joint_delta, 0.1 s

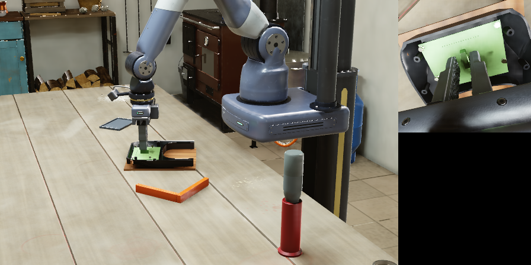R joints -5 47 103 -1 31 -154, 446 32 48, 0 -1 -100, -36 -93 1, 16. Torso joints 510. Base. Camera 882 1631 604, -34 -89 -30, -94 35 -1

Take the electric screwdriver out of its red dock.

R500481502500518500500 B500500500
